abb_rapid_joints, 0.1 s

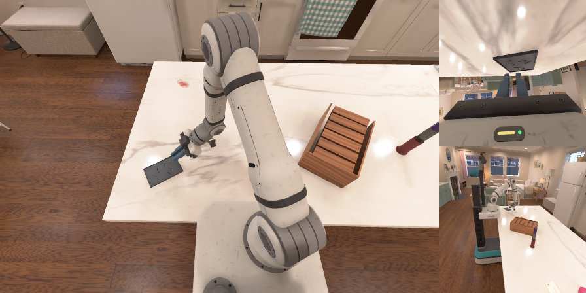R joints -24 49 122 86 53 12, 387 339 55, -28 75 -60, -94 -35 0, 13. Torso joints 502. Base. Head 0 58. Camera -7 150 759, 53 0 -85, 0 -100 0
MoveAbsJ [-23.9,48.7,121.7,86.1,52.8,12.2], vmax, fine, tool0;
g_MoveTo 12.7;
Set_torso [502.0];
Set_base [0.0,0.0,0.0];
Set_head [0.1,57.9];

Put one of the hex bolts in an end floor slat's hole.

MoveAbsJ [-25.4,51.1,121.9,92.5,53.3,9.1], vmax, fine, tool0;
